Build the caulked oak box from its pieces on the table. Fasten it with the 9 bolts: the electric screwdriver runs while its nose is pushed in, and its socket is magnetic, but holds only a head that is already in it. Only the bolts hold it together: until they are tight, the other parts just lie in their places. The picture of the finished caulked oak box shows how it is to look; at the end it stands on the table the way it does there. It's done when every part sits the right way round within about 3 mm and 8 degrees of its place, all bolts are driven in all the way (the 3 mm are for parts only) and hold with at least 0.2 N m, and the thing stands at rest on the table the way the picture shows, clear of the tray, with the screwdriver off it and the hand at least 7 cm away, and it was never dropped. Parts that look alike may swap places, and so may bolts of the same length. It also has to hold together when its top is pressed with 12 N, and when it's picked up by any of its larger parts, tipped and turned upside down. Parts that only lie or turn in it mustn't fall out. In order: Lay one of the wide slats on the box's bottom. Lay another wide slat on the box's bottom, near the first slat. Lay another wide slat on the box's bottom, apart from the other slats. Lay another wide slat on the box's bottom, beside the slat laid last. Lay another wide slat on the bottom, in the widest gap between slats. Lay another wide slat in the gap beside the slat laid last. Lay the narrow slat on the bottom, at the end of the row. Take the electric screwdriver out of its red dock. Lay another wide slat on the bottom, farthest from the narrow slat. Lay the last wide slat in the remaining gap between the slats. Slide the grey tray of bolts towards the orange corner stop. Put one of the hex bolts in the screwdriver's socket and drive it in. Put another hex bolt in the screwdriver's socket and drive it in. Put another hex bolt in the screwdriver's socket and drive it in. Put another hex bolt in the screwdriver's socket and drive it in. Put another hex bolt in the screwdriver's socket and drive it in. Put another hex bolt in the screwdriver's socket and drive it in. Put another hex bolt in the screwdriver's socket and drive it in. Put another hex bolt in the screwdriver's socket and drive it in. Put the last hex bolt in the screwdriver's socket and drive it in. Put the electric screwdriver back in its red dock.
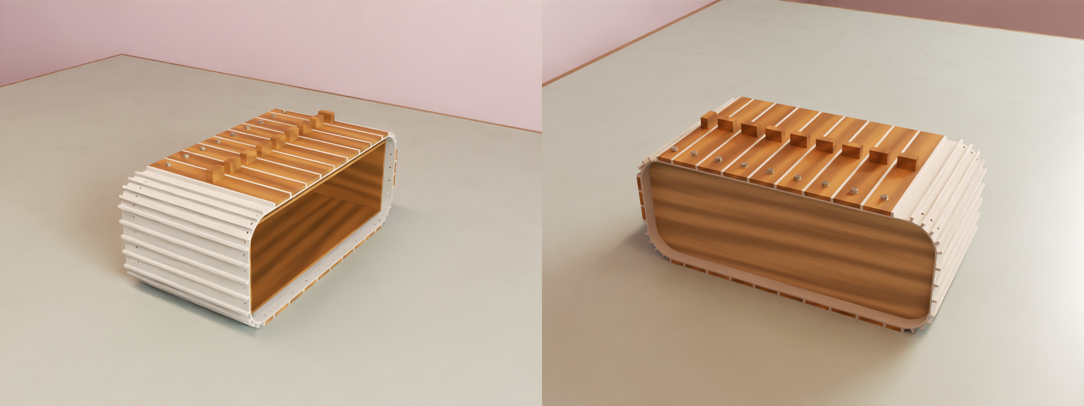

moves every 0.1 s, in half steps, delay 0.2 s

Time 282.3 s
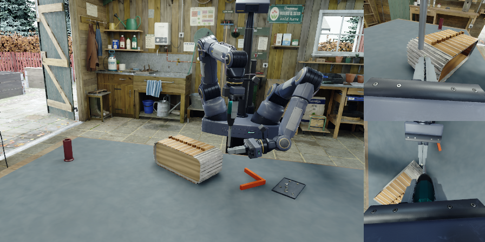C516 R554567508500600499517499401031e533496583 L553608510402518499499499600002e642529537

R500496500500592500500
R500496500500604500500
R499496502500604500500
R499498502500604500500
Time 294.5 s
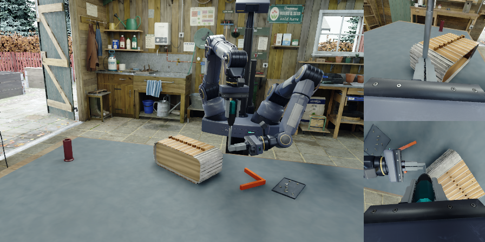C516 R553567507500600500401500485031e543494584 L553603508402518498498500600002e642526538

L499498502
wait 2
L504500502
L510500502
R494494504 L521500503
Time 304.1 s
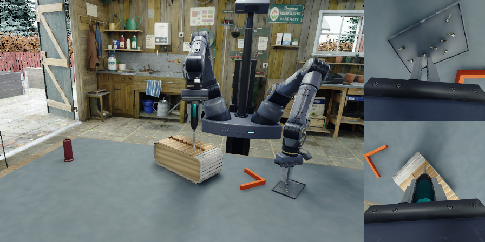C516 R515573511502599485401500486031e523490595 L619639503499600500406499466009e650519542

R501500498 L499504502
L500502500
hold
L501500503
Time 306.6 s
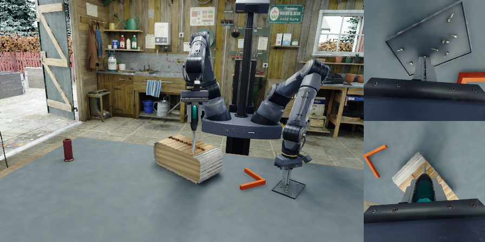C516 R515574511502599485401500485031e523491594 L619641503499600500406499466002e650521541

L501480503
R501502503 L498474504500498500500
L488462503500486500500
L476454504500468500500
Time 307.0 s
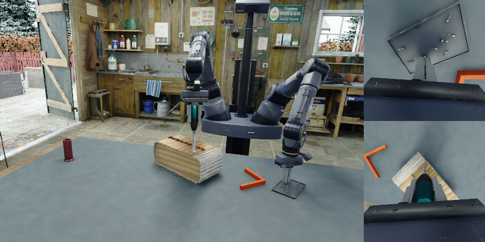C516 R515574511502599484401500485031e523491594 L619638503499600500406499466002e650519542

L468458507500450500500
L465470508500434500500
L464478505501428498500
L467482504499426497500
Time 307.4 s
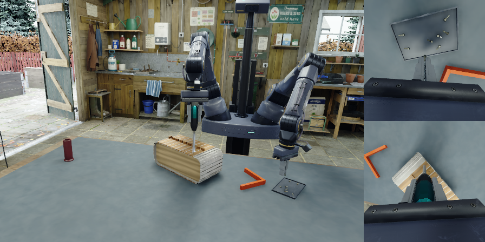C516 R515574511502599484401500485031e523491594 L613630504499600499419499441002e647513545

L468484507499426497500
L472486509499428497500
L471488506499428497500
L471490506499426497500
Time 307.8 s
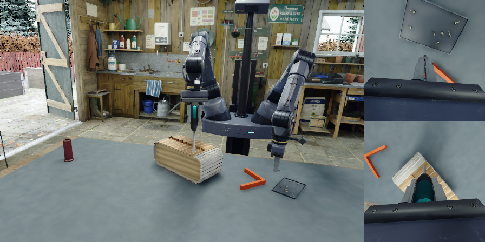C516 R515574511502599484401500485031e523491594 L605626505502600499468500405002e635509549

L472490507500428496500
L474490508501428494500
L474492508502426492500e442504515
L474492508502426490500
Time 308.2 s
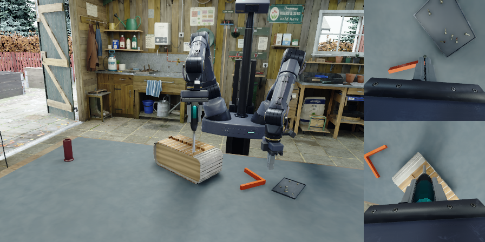C516 R515574511502599484401500485031e523491594 L599624506505600500515500401002e628508551

L474492508505426489500
L476492509509428491500
L477492511511428492500
L475492511513428491500
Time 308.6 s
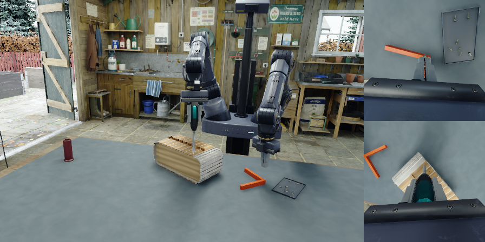C516 R515574511502599484401500485031e523491594 L594623507511599508564499423002e616510554

L475492511515430492500
L474494512519430493500
L473492512522430495500
L471492511525430498500
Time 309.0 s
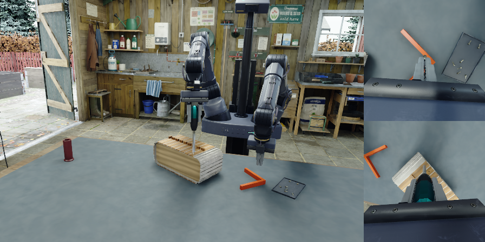C516 R515574511502599484401500485031e523491594 L588621509509597523594499467002e610515553

L468490512526430501500
L468490512529432505500
L464488510529434509500
L464488510529436514500
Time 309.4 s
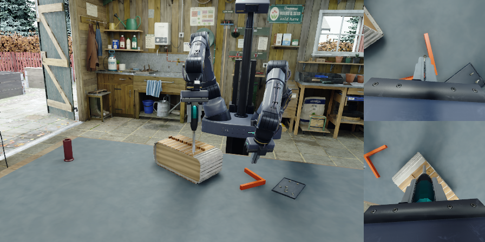C516 R515574511502599484401500485031e523491594 L582620511493591542598499518002e610521548

L463486509531436519500
L462484506529436522500
L462484502528438526500e543498487
L463484498525440532500
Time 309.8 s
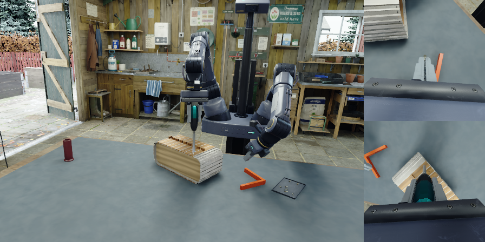C516 R515574511502599484401500485031e523491594 L573617513461577551578499562002e617524544

L461484497523440537500
L462482496519440540500
L462480496515442543500
L463478494510446544500e562518485
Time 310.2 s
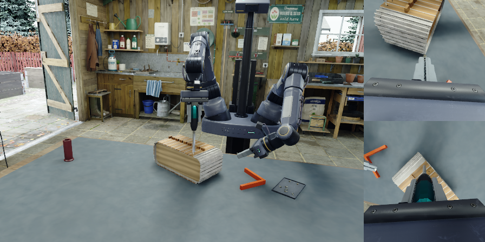C516 R515574511502599484401500485031e523491594 L564614513425554537543499590002e628523541

L467480496506452540500
L470482497504460535500
L476486500502474523500
L481490502499488511500
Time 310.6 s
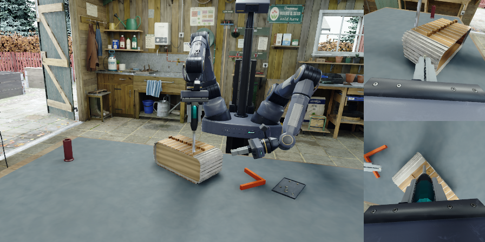C516 R515574511502599484401500485031e523491594 L556609511404526507507499600002e641526538

L488494503
hold
hold
hold
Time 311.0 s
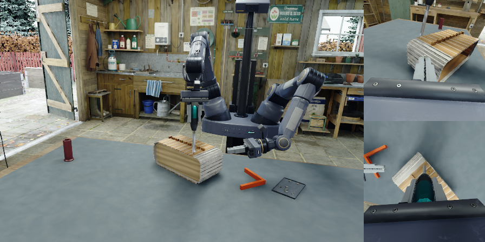C516 R515574511502599484401500485031e523491594 L553608511402518498498499600002e645529537

hold
R501498503
R501496503
R501494503
R501496503
hold
R500498504
R499496506
R499496506
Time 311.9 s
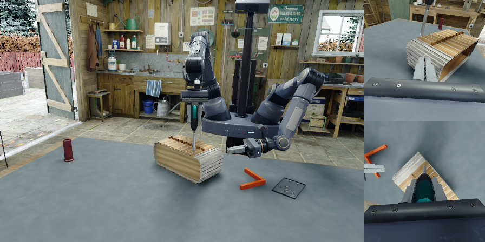C516 R515574511502599485401500485031e523491594 L553608511402518499499499600002e644529537

R499496506
R500498504
hold
R501500503
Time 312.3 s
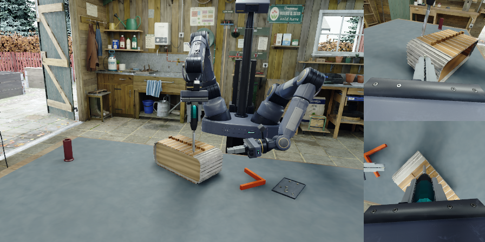C516 R514574512502599485401500485031e523490595 L553608511402518499499499600002e644529537

hold
R502502501
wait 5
R502500501
R499496502
R499494502
R500492500
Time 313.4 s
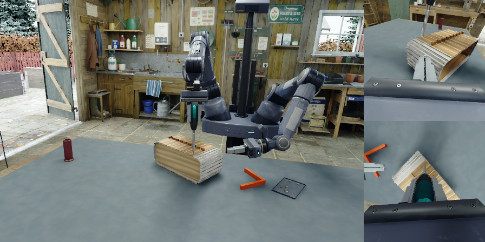C516 R515574512502599485401500485031e523490595 L553608511402518499499499600002e644529537

R504494497
hold
R502500501
R500500504
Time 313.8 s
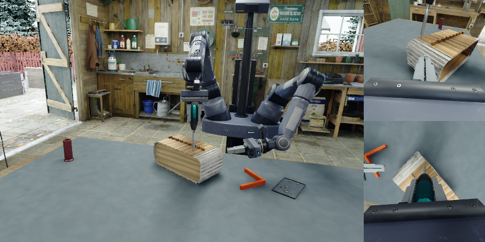C516 R515574511502599485401500485031e523490595 L553608511402518499498499600002e644529537

hold
R500498504
R502496505
R501496507
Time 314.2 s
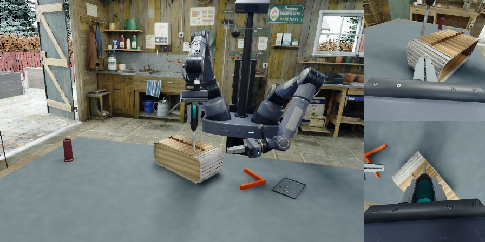C516 R515574511502599485401500485031e523490595 L553608511402518499499499600002e644529537

hold
R500500504
hold
R500500500
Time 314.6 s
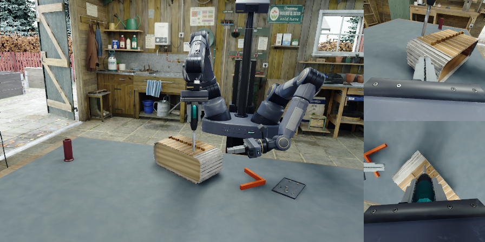C516 R515574512502599484401500485031e523490595 L553608511402518499499499600002e644529537

R501500498
hold
hold
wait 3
R501498503
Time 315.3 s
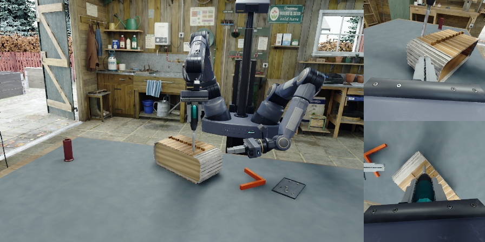C516 R515574512502599485401500485031e523490595 L553608511402518499499499600002e644529537

R501496503
R500494500
R500492496
R499496497
hold
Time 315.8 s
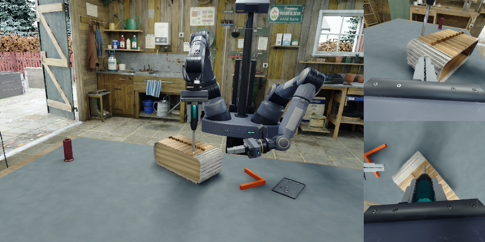C516 R514574511502599485401500485031e523490595 L553608511402518499499499600002e644529537

R500500504
hold
R500498504
R500498504
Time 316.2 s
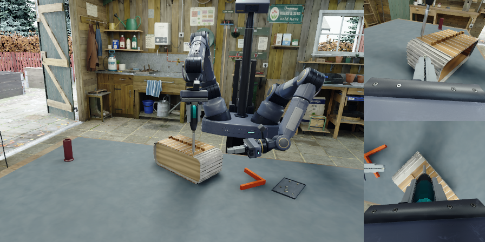C516 R514574511502599485401500485031e523491594 L553608511402518499499499600002e644529537

R501498507
R501500507
hold
hold
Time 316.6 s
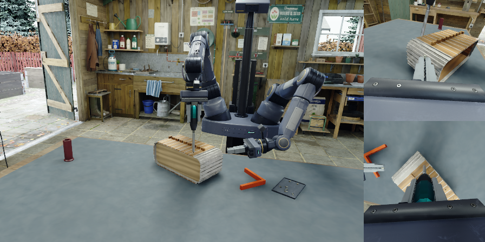C516 R514574512502599484401500485031e523490595 L553608511402518499499499600002e644529537

R500500500
hold
R502502501
hold
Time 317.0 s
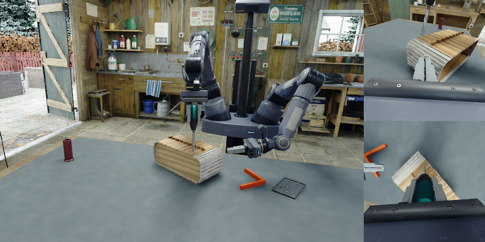C516 R514574512502599484401500485031e523490595 L553608511402518499499499600002e644529537

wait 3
R499498502
R499494502
R502492501
R505492498
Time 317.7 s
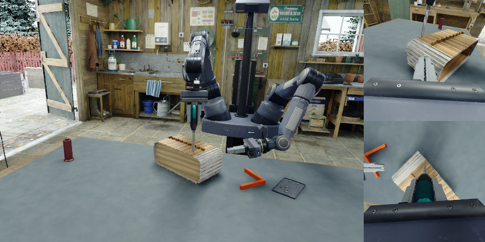C516 R514574512502599485401500485031e523490595 L553608511402518499499499600002e644529537

hold
R504498502
R501500503
R501500503
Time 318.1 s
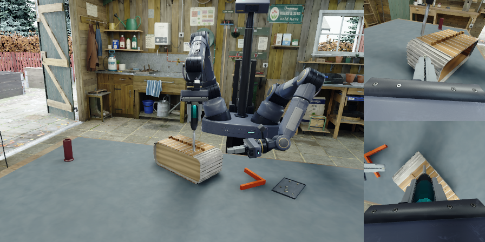C516 R515574511502599485401500485031e523490595 L553608511402518499499499600002e644529537

R500498504
R502498505
hold
R500498504
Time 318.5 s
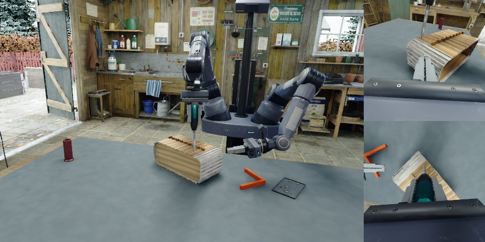C516 R515574511502599485401500485031e523490595 L553608511402518499499499600002e644529537

R499498506
R500498504
R501498503
R502500501502500501500
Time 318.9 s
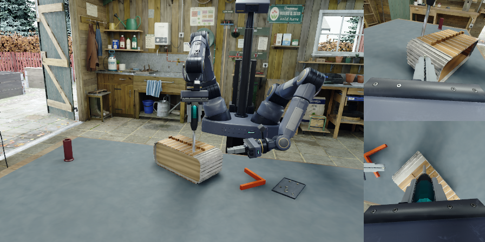C516 R515574512502599484401500485031e523490595 L553608511402518499499499600002e644529537

R502500501
hold
hold
hold
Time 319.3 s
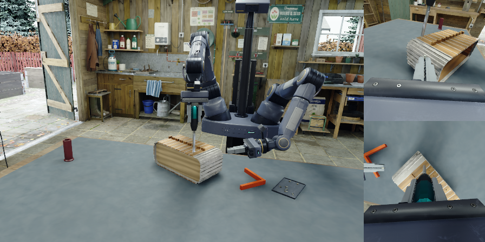C516 R515575512502599485401500485031e523490595 L553608511402518499499499600002e644529537

hold
R499496502
R501496498504500500500
R503496495506500501500
R504498491510500502500
R503498488510500502500
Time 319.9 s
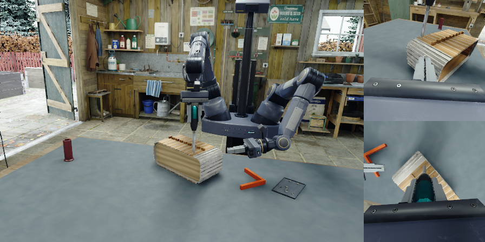C516 R515575511502599486401500485031e523491594 L553608511402518499498499600002e644529537

R503498488511500501500
R502498490511500501500
R502500492508500502500
R503502495508500502500
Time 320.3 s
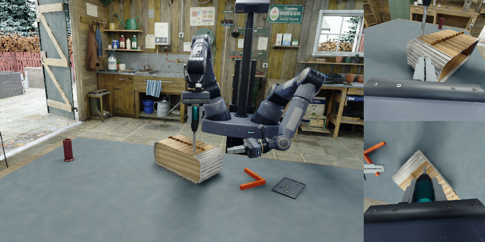C516 R515575508501600494401500485031e525494588 L553608511402518499498499600002e644529537

R501502498
R500506500
R500506504
R501508503
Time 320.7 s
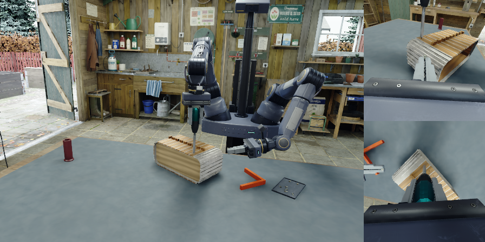C516 R516575506500600498401500485031e526498584 L553608511402518499499499600002e644529537

R501508503 L500498500
R501508503
hold
hold
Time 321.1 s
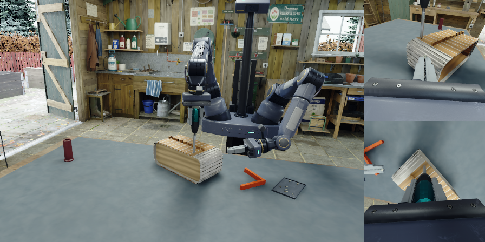C516 R516576506500600498401500485031e526498583 L553608511402518499499499600002e644529537

R501508503
hold
hold
hold
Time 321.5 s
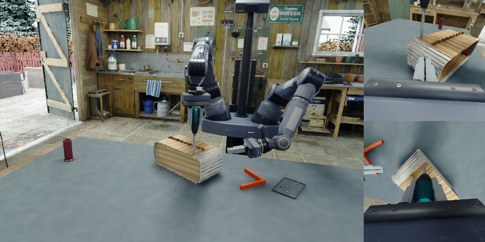C516 R516576506500600498401500485031e526498583 L553607511402518499499499600002e644529537

hold
hold
R501508503
hold
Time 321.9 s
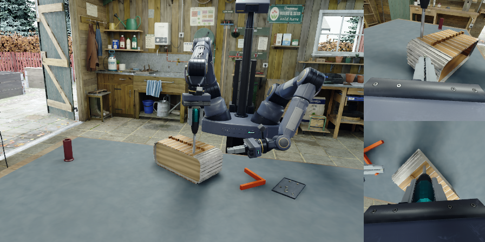C516 R516576506500600498401500485031e526498583 L553608511402518499499499600002e644529537

hold
R500508504
hold
hold
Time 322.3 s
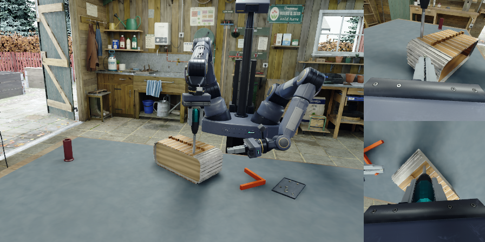C516 R516576506500600499401500485031e526498583 L553607511402518499499499600002e644529537

hold
R501508503
hold
R499508502
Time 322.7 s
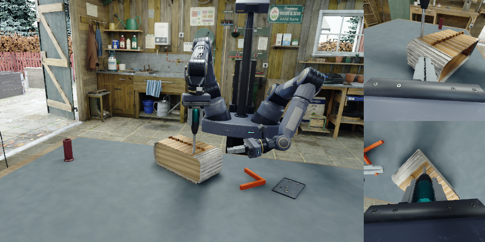C516 R516577506500600498401500485031e526498583 L553607511402518499499499600002e644529537

hold
hold
hold
hold
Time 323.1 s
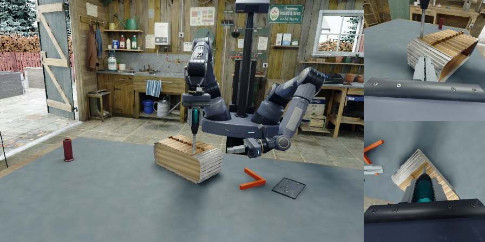C516 R515577506500600499401500485031e526498583 L553607511402518499499499600002e644529537

hold
R500508504
hold
hold
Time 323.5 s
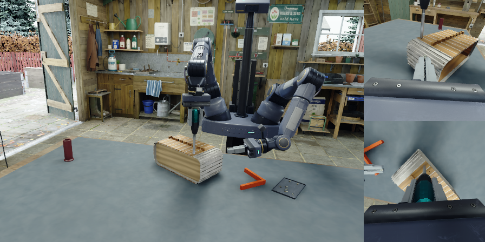C516 R515577506500600499401500485031e526498583 L553607511402518499499499600002e644529537

hold
hold
hold
hold
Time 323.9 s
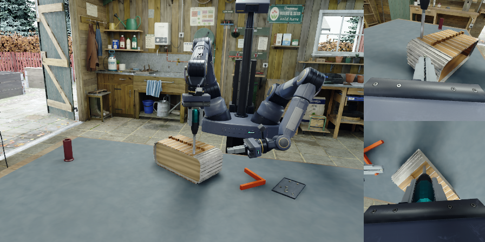C516 R515577506500600498401500485031e526498583 L553607511402518499499499600002e644529537

hold
hold
hold
R501506503
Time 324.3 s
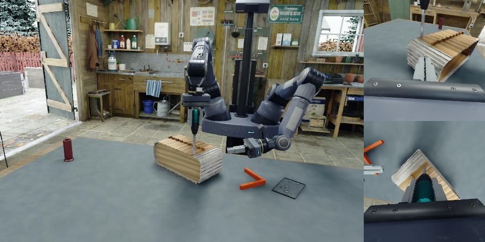C516 R515577506500600498401500485031e526498583 L553607511402518499499499600002e644529537

hold
hold
hold
hold
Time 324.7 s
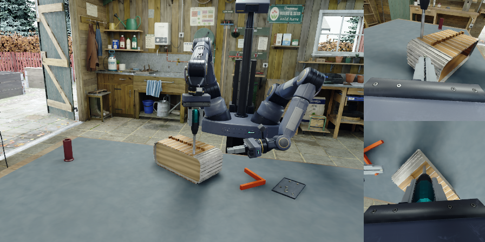C516 R516577506500600499401500485031e526498583 L553607511402518499499499600002e644529537

hold
hold
hold
hold
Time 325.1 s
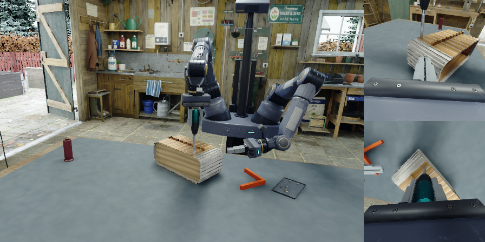C516 R516577506500600499401500485031e526498583 L553607511402518499499499600002e644529537

hold
R500506504
R500508504
hold
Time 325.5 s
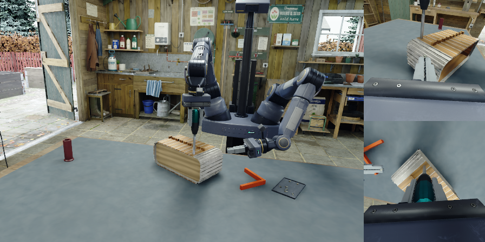C516 R516577506500600499401500485031e526498583 L553607511402518499499499600002e644529537

hold
hold
hold
hold
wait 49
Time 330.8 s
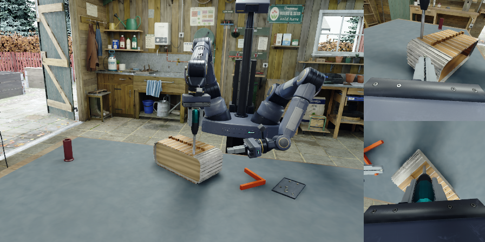C516 R516577506500600498401500485031e526498583 L553607511402518499499499600002e644529537

hold
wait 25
R500506504
R501500503
R505494503500500504500
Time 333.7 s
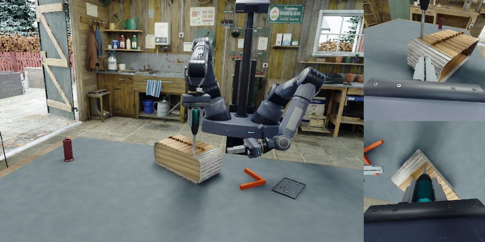C516 R516577506500600498401500485031e526498583 L553607511402518499499499600002e644529537

R516494503500500513500
R526496506498500523500
R534498507500500529500
R537500506499500530500
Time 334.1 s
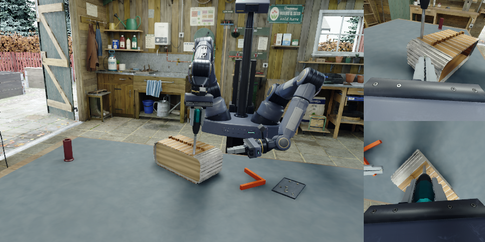C516 R519577506491600498402490485031e531496584 L553608511402518499499499600002e644529537

R538504504501500531500
R538506504501500531500
R533506504500500529500
R529504505499500526500e561510491
